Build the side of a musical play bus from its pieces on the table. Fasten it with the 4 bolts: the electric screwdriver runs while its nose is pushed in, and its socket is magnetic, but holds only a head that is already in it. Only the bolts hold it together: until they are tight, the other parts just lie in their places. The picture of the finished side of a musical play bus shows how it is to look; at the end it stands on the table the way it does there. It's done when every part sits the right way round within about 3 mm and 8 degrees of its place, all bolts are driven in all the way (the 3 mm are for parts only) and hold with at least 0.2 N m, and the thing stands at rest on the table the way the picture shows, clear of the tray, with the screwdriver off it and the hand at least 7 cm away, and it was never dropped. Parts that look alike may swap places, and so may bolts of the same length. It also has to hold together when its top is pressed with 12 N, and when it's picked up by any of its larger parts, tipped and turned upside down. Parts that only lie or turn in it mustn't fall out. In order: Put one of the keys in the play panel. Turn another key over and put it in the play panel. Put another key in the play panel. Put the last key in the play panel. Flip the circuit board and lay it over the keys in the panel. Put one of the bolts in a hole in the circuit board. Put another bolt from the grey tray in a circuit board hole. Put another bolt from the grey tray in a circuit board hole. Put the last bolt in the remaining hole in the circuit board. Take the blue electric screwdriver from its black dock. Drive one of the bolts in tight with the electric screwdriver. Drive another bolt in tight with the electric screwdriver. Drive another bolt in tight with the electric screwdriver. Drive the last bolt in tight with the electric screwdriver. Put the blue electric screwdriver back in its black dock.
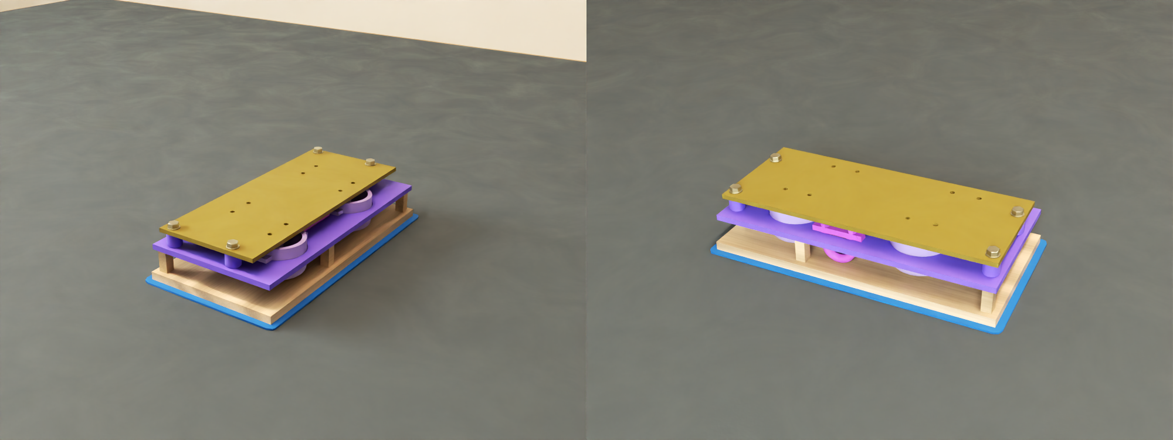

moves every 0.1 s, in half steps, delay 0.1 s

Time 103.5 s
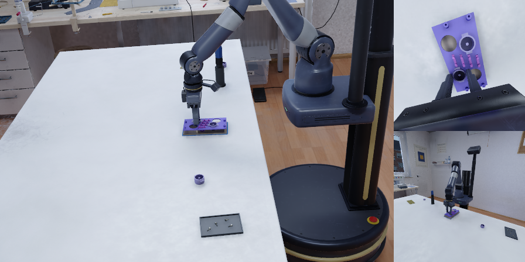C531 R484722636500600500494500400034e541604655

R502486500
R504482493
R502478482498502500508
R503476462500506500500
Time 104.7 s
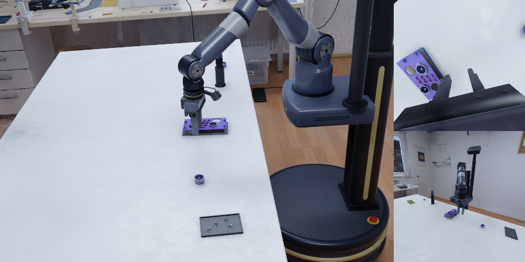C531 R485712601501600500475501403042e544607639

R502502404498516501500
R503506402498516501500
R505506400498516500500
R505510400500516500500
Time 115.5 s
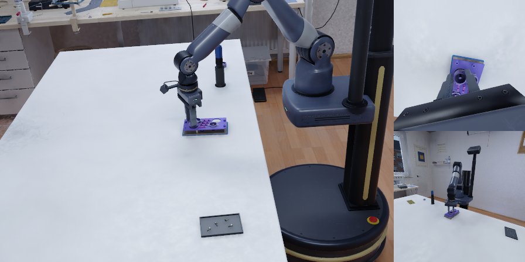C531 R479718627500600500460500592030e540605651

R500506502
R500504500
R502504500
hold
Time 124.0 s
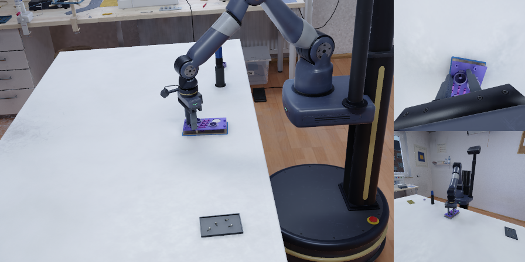C531 R479722627500600500460500592034e538607650

R500488502
R501484502
R500482510500504500500
R494482523500508500508
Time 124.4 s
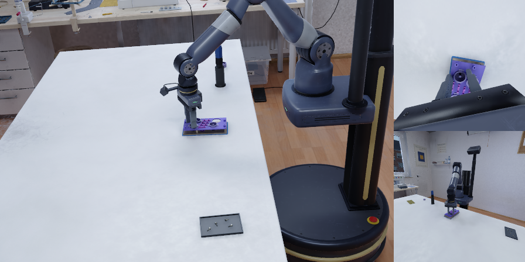C531 R479720627500600500460500592034e539606651

R488480542500516500500
R483480562500524500500
R479484579500530500500
R476490591500536500500
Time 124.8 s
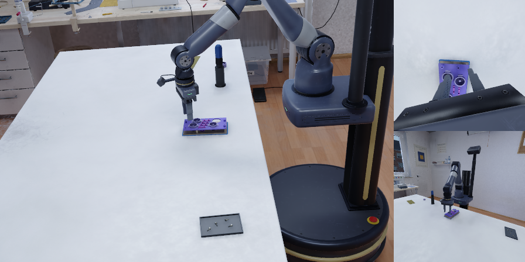C531 R476716638500600500474500597042e540605655

R480490600500538500500
R488488604500538500500
R492488605500540500500
R492488601502540500500
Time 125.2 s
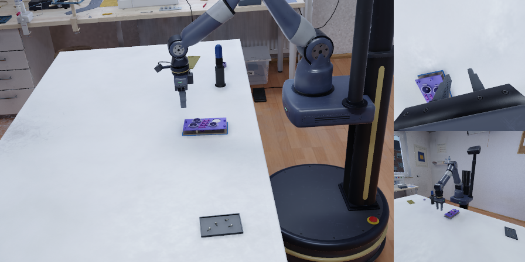C531 R472714660500600500503500600042e538604666

R497490600502538500500
R501494599500538500500
R507498602500540500500
R512502604502538500500
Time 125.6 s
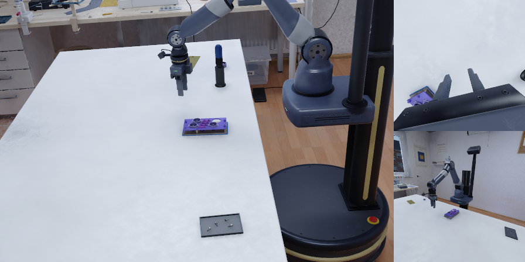C531 R471712679500600500528500596042e539603676

R516500605502538500500
R520496606502540500500
R525496601500540500500
R532496598500538500500
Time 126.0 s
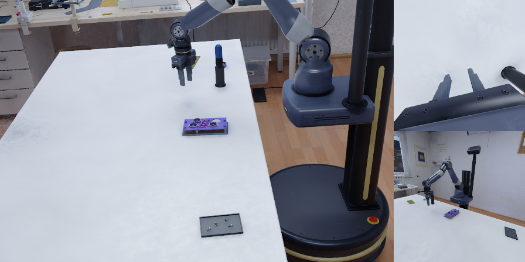C531 R475712704500600500558500581042e540603687

R537496597502538500500
R537496595502538500500
R539498594500540500500
R542500592500540500500
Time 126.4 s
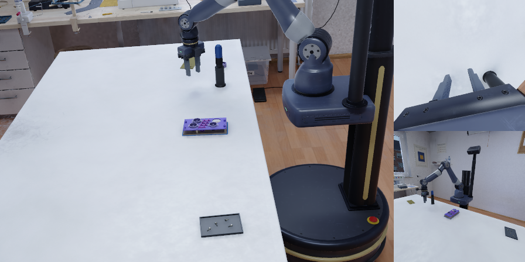C531 R482712725500600500579500561042e544602697

R548502592502540500500
R555504589502538500500
R560508584500538500500
R563510583500538500500
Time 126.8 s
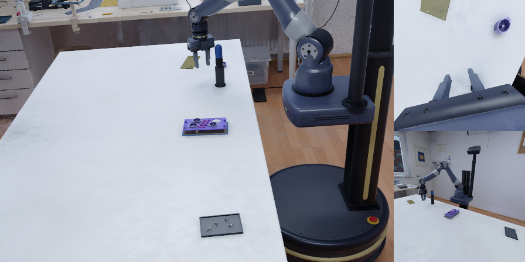C531 R493713745500600500594500535042e548603706

R565512581500538500500
R566512577500540498500
R564510569502536499500
R558508559502530500500
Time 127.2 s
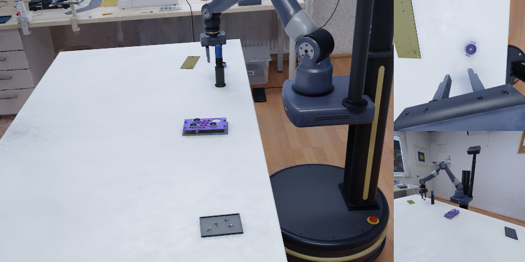C531 R507716762500600500600500505042e554604716

R543506543500522500500
R530504530500516500500
R517502514
hold
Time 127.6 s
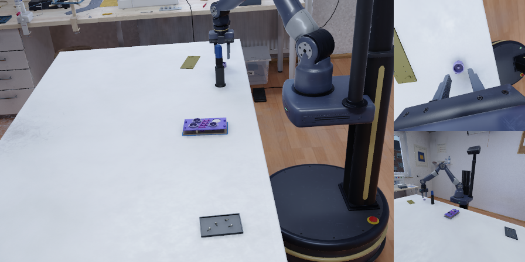C531 R516717771500600500599500490042e558605721

hold
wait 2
R500500498500502500500
hold
hold
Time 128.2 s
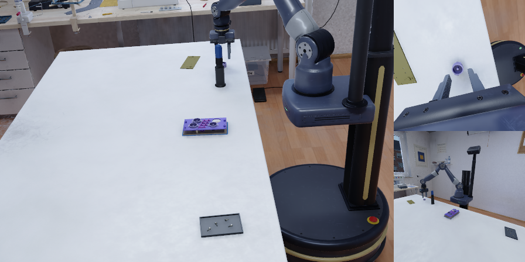C531 R516717771500600500599500490042e558605721

R500498500
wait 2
R502500499
R500508500
R498516501
R498524501
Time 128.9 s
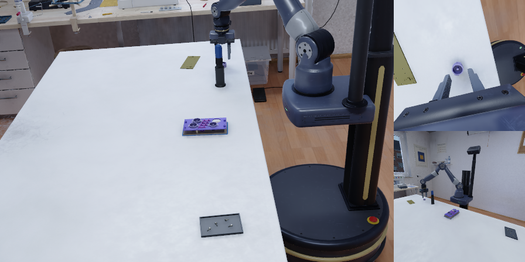C531 R516718771500600500599500489042e558605722

R498526500
R500520500
R502512500
R502504500
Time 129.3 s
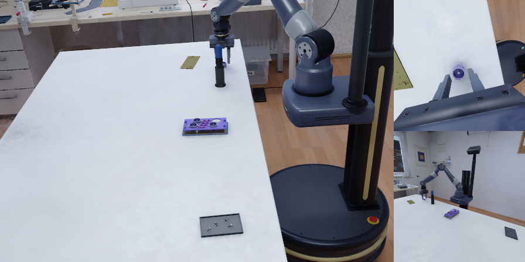C531 R515723771500600500599500489042e556608724

hold
R500498498502498500460
R500498498502498500460
R500498500500500500463
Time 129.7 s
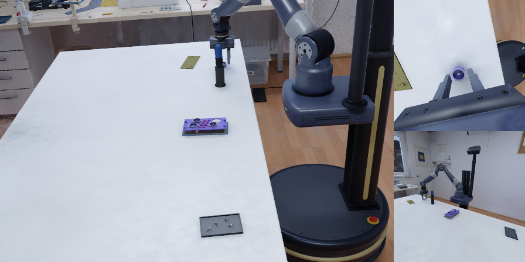C531 R516724772500600500599500490037e556608724

hold
hold
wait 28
R502496499
R502492499
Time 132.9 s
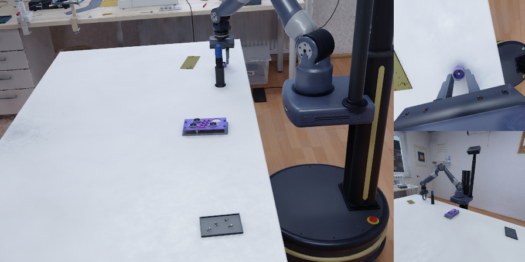C531 R515724772500600500599500490030e556608724

R499490498
R494484490500496500500
R486476480500492500500
R477464468500484500500
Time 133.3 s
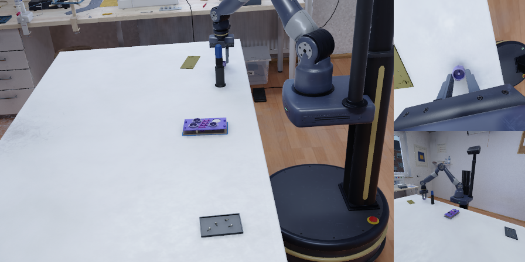C531 R515722771500600500600500491030e557607723

R469454458500478500500
R460446443500474500500
R455444432500470500500
R456442426500468500500
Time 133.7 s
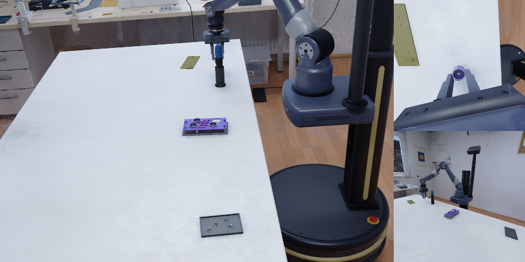C531 R510714764500600500600500503030e556602715

R460442427498468500500
R463444423498466500500
R464448419500466500500
R465454416500466500500
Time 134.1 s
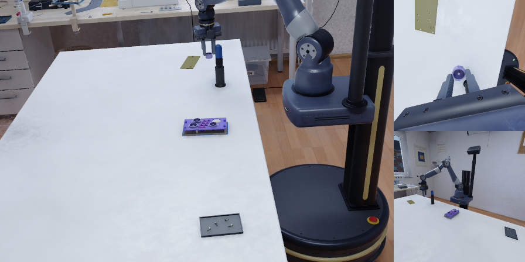C531 R499700746500600500595500530030e557596704

R467462414498464500500
R470474411498462500500
R471482405500462502500
R478488402500462502500
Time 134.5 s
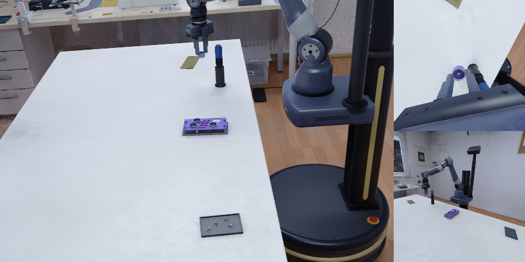C531 R491692727500600501583499555030e558593694

R485488400498460500500
R490490397498458500500
R492492395498458500500
R498494397500458500500
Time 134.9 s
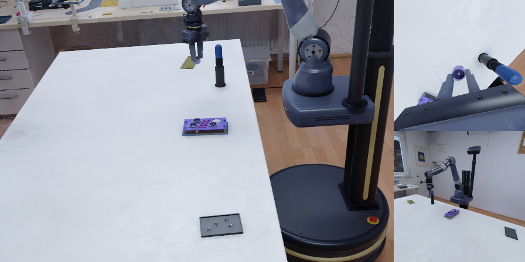C531 R487690705500600500563500578030e559590685

R504496398500458500500
R509500401498458500500
R512506404498458500500
R517516403498458500500
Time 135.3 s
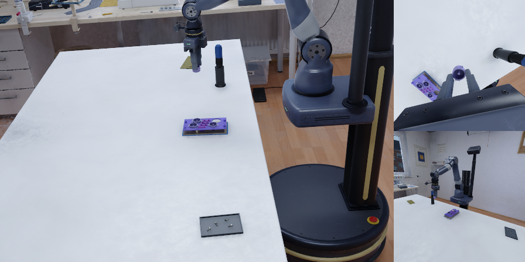C531 R487689683500600501535499594030e561589677

R520524408498460501500
R523534413498460501500
R524542417500460500500
R529548421500462500500
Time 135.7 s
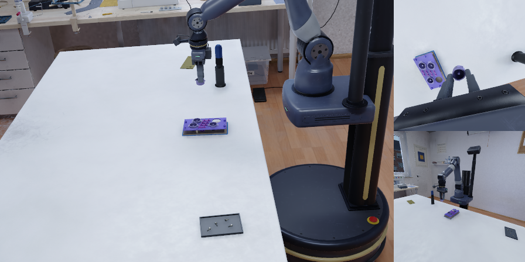C531 R491694662500600500504500600030e561589670

R533552423498462500500
R535552430498464500500
R533552438500468500500
R529548447500472500500
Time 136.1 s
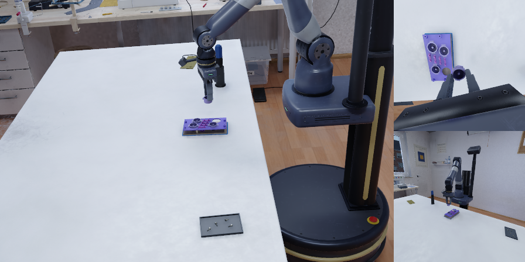C531 R497706645500600500476500597030e558591662

R522540460498480500500
R516528477498488500500
R509518490
R505512497500498502500
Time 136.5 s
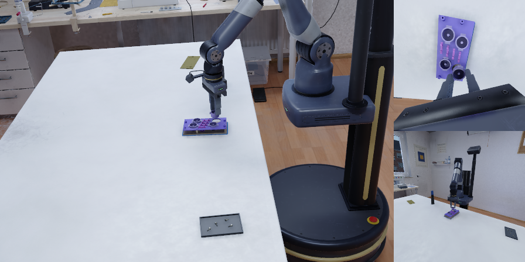C531 R502715636500600500461500592030e555593657

R502506500
hold
hold
hold
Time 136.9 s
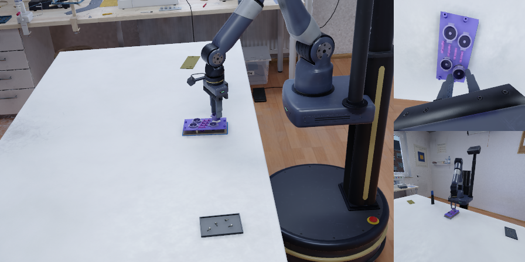C531 R503716636500600500460500592030e554594656

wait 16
R501502502
R501506502
R504510501
R504510501
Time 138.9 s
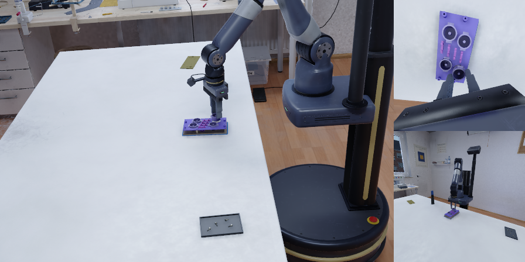C531 R503717636500600500460500592030e554594656

R501508502
R500506502
R500504500
R500504500
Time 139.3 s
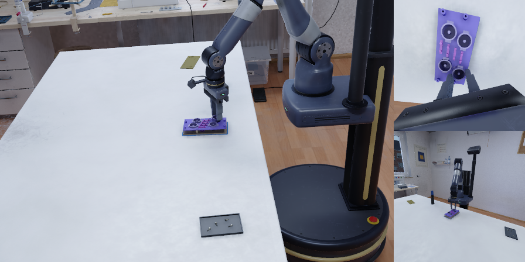C531 R503719636500600500460500592030e553595655

R502502500
R503502503
R501502502
R500504502
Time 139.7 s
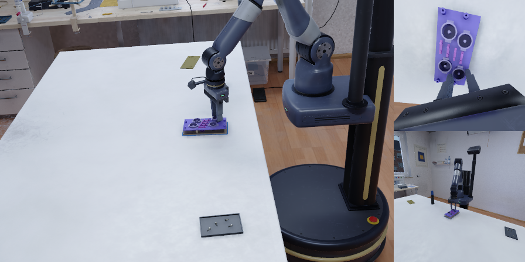C531 R503720636499600500460500592030e552595655

R500504502
R501506502
R502508500
R502510500
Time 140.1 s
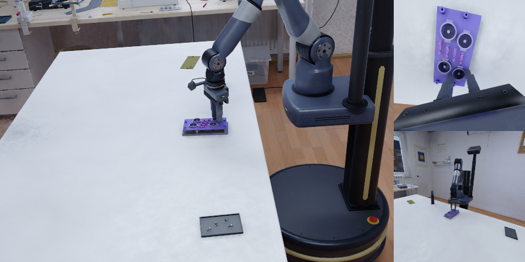C531 R503721636500600500460500592030e552596655

R502512500
R500500500
hold
hold
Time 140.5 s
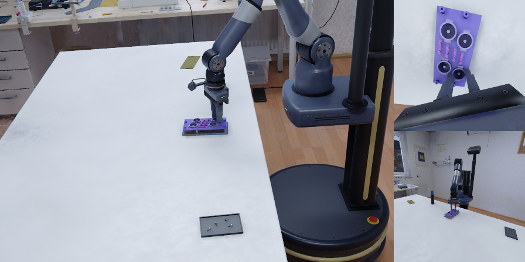C531 R503721636499600500460500592030e551596655

R501500502
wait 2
R501500502500500500515
R501500502500500500504
hold
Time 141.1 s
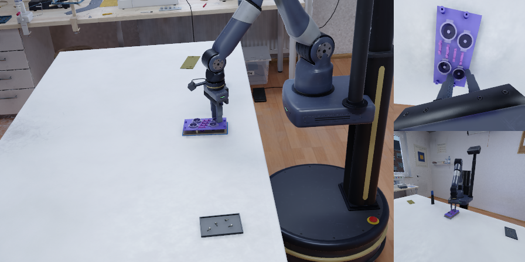C531 R503722636500600500460500592034e551596655

hold
hold
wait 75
R502496500
R500492500
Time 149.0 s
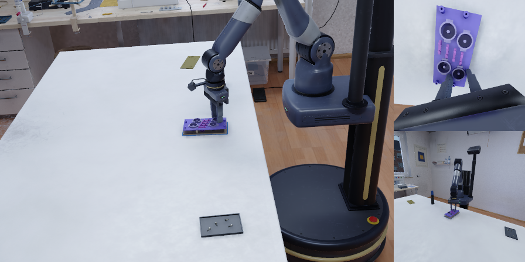C531 R503722636500600500460500592034e551596655

R502490500
R502486500
R501476502
R500464502
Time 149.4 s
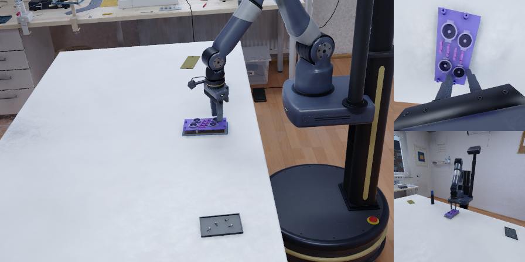C531 R503719636500600500460500592034e552595655

R500456502
R500454500
R502458500
R501466502
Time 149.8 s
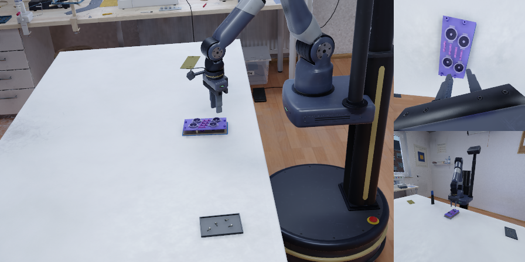C531 R503710636500600500460500592034e558592657

R501480502
hold
hold
hold
hold
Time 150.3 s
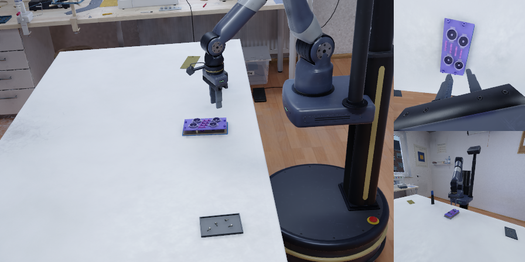C531 R503706636500600500460500592034e561590659

B500499500
B500490500
R501498502 B500477500
B500468500
B500470500
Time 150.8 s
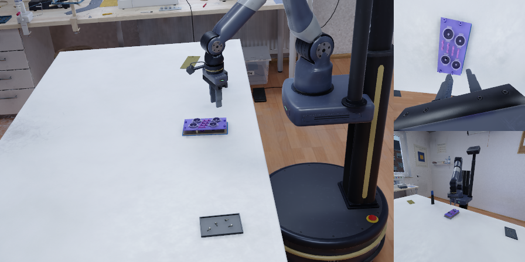C531 R503707638500600500460500592034e561590663

B500483500
hold
hold
hold
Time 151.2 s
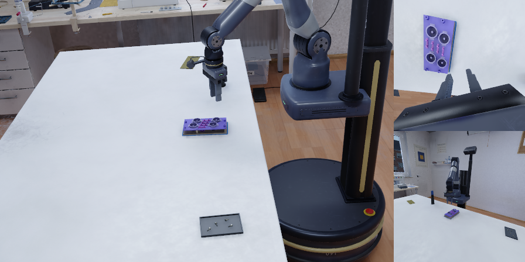C531 R503706649500600500460500592034e561590671

hold
hold
hold
hold
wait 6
